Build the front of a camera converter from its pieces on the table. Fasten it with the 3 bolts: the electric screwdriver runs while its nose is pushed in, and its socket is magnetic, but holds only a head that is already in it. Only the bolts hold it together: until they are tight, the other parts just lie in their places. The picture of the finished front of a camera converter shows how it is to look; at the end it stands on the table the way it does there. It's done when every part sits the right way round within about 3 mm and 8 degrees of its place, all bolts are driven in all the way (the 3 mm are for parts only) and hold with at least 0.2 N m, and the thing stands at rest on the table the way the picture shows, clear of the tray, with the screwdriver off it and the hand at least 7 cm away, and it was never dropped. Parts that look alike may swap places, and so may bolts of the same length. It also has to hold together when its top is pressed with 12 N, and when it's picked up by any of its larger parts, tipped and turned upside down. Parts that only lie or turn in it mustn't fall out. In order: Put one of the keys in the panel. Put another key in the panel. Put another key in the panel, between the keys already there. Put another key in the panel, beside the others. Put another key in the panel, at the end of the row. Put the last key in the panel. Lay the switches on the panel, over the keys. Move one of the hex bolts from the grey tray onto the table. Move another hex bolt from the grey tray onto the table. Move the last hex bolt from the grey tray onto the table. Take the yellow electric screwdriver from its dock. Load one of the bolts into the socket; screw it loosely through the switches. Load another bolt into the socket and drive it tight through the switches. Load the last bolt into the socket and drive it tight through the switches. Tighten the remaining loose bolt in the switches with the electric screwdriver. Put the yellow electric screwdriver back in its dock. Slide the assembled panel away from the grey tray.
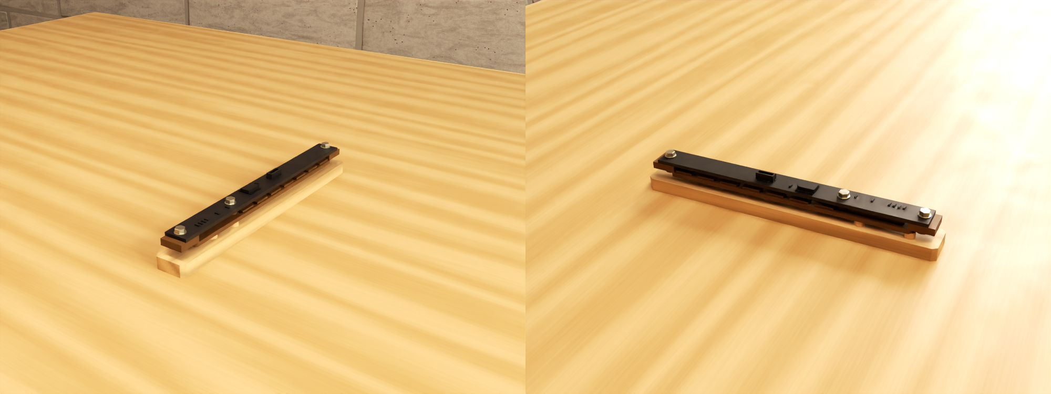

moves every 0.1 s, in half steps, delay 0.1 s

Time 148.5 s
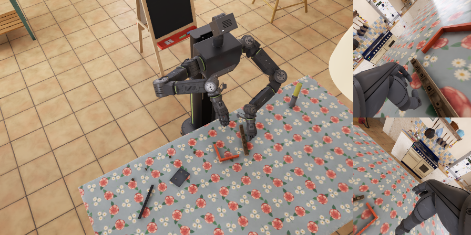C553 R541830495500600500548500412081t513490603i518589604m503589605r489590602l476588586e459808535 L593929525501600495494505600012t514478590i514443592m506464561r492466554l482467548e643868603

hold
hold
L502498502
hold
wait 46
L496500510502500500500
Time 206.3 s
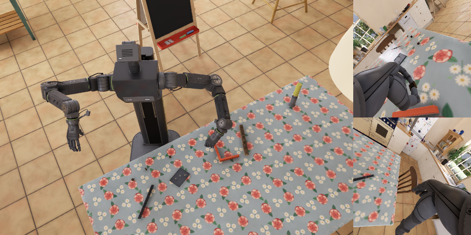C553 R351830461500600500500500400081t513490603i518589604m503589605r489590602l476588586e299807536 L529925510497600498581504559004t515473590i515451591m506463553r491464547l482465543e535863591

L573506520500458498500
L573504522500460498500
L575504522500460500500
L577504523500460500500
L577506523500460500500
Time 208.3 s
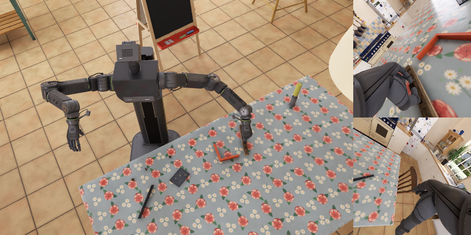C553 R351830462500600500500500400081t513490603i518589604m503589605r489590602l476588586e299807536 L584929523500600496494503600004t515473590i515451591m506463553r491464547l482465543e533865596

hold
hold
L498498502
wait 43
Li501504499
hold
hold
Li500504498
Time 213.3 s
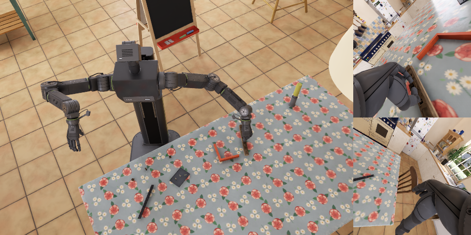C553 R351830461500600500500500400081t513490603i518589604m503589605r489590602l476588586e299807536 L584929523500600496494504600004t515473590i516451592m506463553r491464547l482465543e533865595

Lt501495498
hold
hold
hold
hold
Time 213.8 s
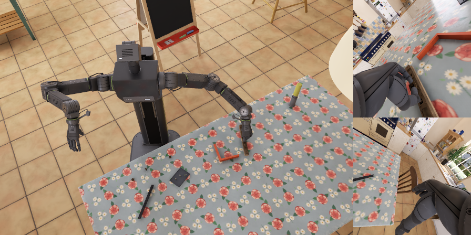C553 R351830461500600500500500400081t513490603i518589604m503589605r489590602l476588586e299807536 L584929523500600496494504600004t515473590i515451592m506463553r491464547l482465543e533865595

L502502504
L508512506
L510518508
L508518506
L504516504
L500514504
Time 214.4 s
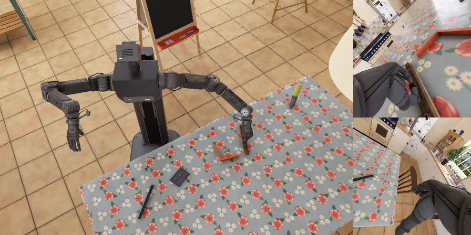C553 R351830461500600500500500400081t513490603i518589604m503589605r489590602l476588586e299807536 L585932524500600496494504600004t515473590i515451592m506463553r491464547l482465543e532867594

L500512502
L498506502
hold
hold
hold
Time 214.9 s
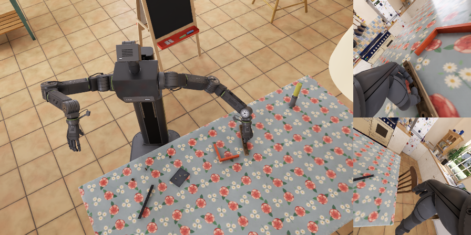C553 R351830461500600500500500400081t513490603i518589604m503589605r489590602l476588586e299807536 L586934524500600496494504600004t515473590i515451592m506463553r491464547l482465543e532868593

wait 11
Lt500495498i501505497
hold
hold
hold
hold
hold
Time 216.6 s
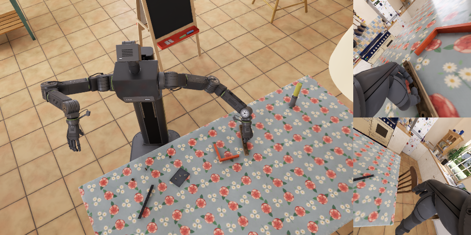C553 R351830461500600500500500400081t513490603i518589604m503589605r489590602l476588586e299807536 L586934524500600496494504600004t515473590i515451592m506463553r491464547l482465543e532868593

hold
hold
hold
hold
hold
hold
hold
hold
hold
hold
hold
hold
hold
L500496502
hold
L502496502
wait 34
L498498502
hold
hold
hold
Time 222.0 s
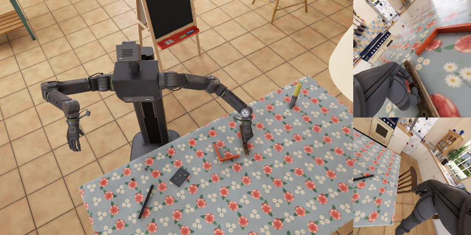C553 R351830461500600500500500400081t513490603i518589604m503589605r489590602l476588586e299807536 L586934524500600496494504600004t515473590i515451592m506463553r491464547l482465543e532868593

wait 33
Lt500497499i501503498
Lt500499500i500501500
Lt500501500i500499500
Lt500502500i499498500
Lt500503500i500498500
Lt500503500i500497500
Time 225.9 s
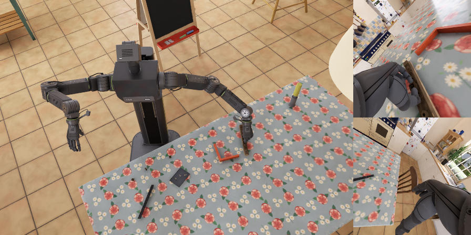C553 R351830461500600500500500400081t513490603i518589604m503589605r489590602l476588586e299807536 L586934524500600496494504600007t515475590i515449592m506463553r491464547l482465543e532868593

Li500496500m500500501r500501501l500501501
Lt500501500m500501505l500500502
Lt500499500m500502506r500500504l500501503
Lm500501506r500501503l501502505
Lm500500505r500501506
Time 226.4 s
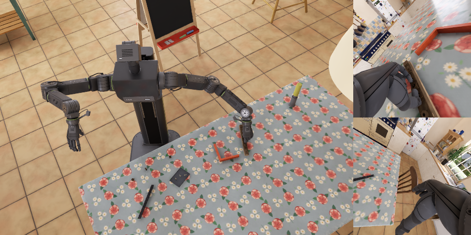C553 R351830461500600500500500400081t513490603i518589604m503589605r489590602l476588586e299807536 L586934524500600496494504600010t515477590i515445592m506464558r491465549l482465545e532868593

Ll500500502
Lr500500504l500500501
Ll500500501
Ll500501502
Ll500500501
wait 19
L498496502
L502484498
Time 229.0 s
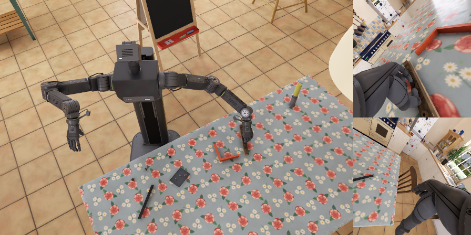C553 R351830461500600500500500400081t513490603i518589604m503589605r489590602l476588586e299807536 L586934524500600496494504600009t515476590i515445592m506464562r491466555l482467550e532868593

L506472488t499502500i499498500
L519470469498500500500
L530478453
L532484451498500500500t500501500
L525488461498500500500
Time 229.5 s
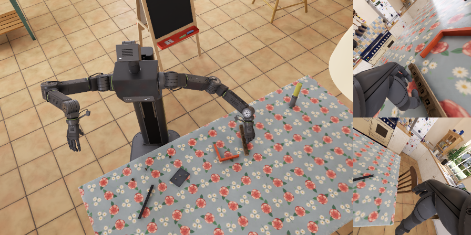C553 R351830462500600500500500400081t513490603i518589604m503589605r489590602l476588586e299807536 L589930519500600496494504600012t514478590i514443592m506464562r491466555l482467550e535866588

L515490478
hold
hold
hold
hold
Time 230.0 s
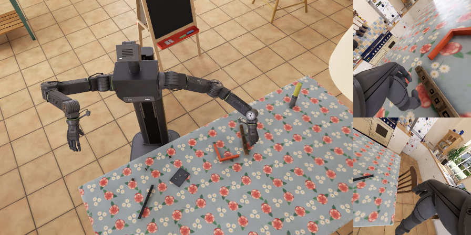C553 R351829462500600500500500400081t513490603i518589604m503589605r489590602l476588586e299807536 L592928514500600495494505600012t514478590i514443592m506464562r491466555l482467550e536866582

hold
hold
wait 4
L500498500
hold
hold
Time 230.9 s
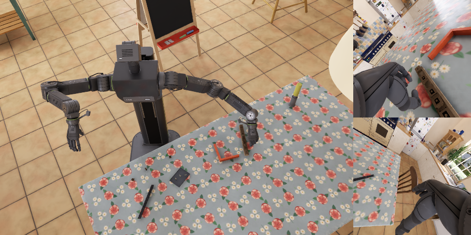C553 R351830461500600500500500400081t513490603i518589604m503589605r489590602l476588586e299807536 L592928514500600495494505600012t514478590i514443592m506464562r491466555l482467550e536866582

L498498502
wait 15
L496500508
L489504520
L483508535e491500540
L476510547
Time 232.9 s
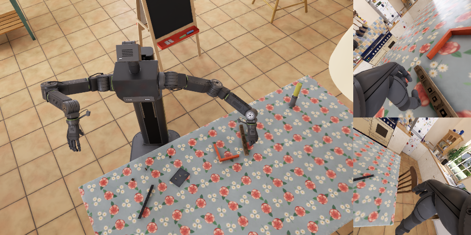C553 R351830461500600500500500400081t513490603i518589604m503589605r489590602l476588586e299807536 L591929516500600495494505600012t514478590i514443592m506464562r491466555l482467550e536866583

L474510549
L477508541
L485504528
L491500516
hold
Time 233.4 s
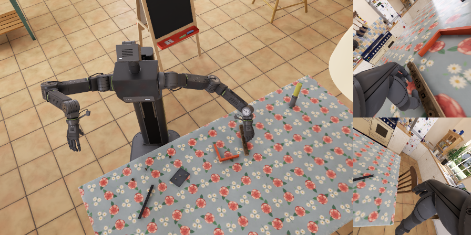C553 R351829462500600500500500400081t513490603i518589604m503589605r489590602l476588586e299807536 L587931524500600495494505600012t514478590i514443592m506464562r491466555l482467550e533867593

hold
hold
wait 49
L496498500496500498500
L494496500492502498500
L492496500488502498500
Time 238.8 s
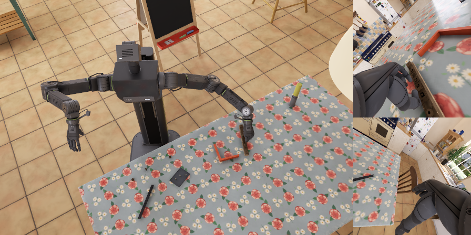C553 R351830461500600500500500400081t513490603i518589604m503589605r489590602l476588586e299807536 L587931524500600495494505600012t514478590i514443592m506464562r491466555l482467550e533867594

L492496500486502500500
L492502500486502500500
L492508498490502500500
L496514500
L498516502
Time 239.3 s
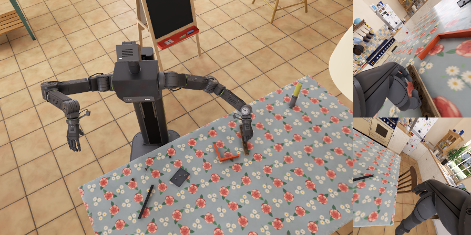C553 R351830461500600500500500400081t513490603i518589604m503589605r489590602l476588586e299807536 L585931523501599486496515599012t514478590i514443592m506464562r491466555l482467550e530871595

L498510502
hold
L498500500
L500498496
L500498494
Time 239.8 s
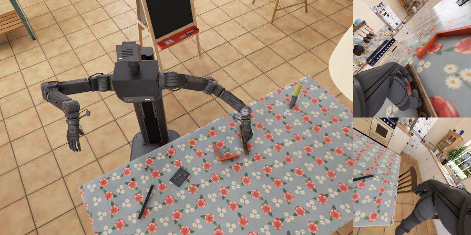C553 R351830461500600500500500400081t513490603i518589604m503589605r489590602l476588586e299807536 L585933523501599485496515599012t514478590i514443592m506464562r491466555l482467550e529872594

L500498492
hold
L500496498
L498490502
L498486502
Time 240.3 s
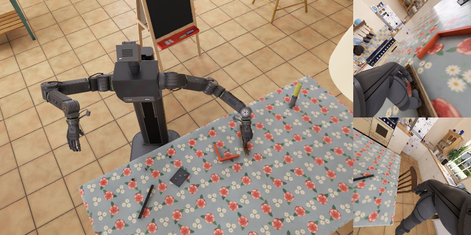C553 R351830461500600500500500400081t513490603i518589604m503589605r489590602l476588586e299807536 L585933522501599485496515599013t514478590i514443592m506464562r491466555l482467550e530872593

L498488498
L498494494
L498500492
L498506496
L498508500
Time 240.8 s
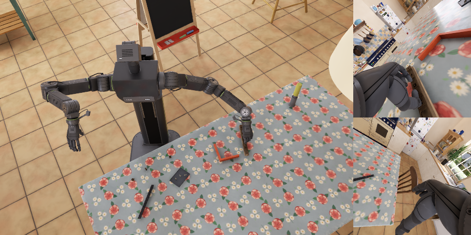C553 R351830461500600500500500400081t513490603i518589604m503589605r489590602l476588586e299807536 L585932521501599485496515599013t514478590i514443592m506464562r491466555l482467550e530871593

L498508502
L498508502
L498506502
L500504502
hold
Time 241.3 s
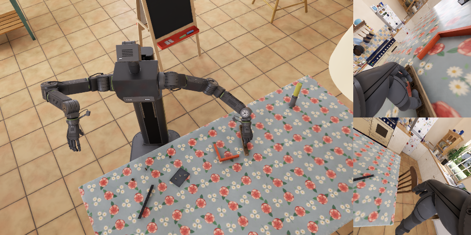C553 R351830462500600500500500400081t513490603i518589604m503589605r489590602l476588586e299807536 L585934521501599485496515599012t514478590i514443592m506464562r491466555l482467550e530872592

L500492502
L498484500t500500501
L498482500
hold
L492494502
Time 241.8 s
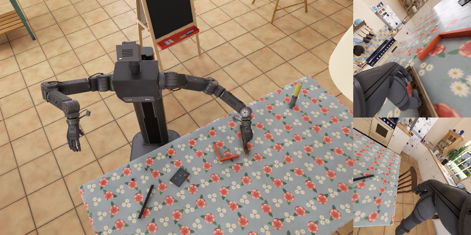C553 R351830461500600500500500400081t513490603i518589604m503589605r489590602l476588586e299807536 L585932521501599485496515599012t514478591i514443592m506464562r491466555l482467550e530872593

L488498502
L488502502
L492506502
L496508502
L498508502
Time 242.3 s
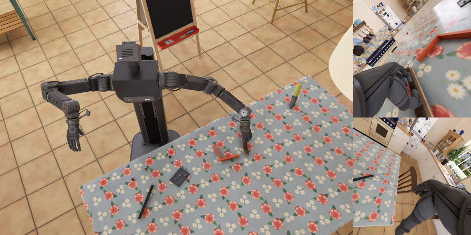C553 R351830462500600500500500400081t513490603i518589604m503589605r489590602l476588586e299807536 L583932521501599485496515599012t514478591i514443592m506464562r491466555l482467550e529872594

L500508502e502498496
L500508502
hold
hold
L500494500
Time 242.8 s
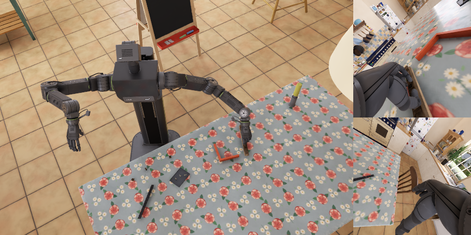C553 R351830462500600500500500400081t513490603i518589604m503589605r489590602l476588586e299807536 L583934521501599485496515599012t514477590i514443592m506464562r491466555l482467550e529872593

L500484500
L500482500
L500486504
L510492504
L522496503
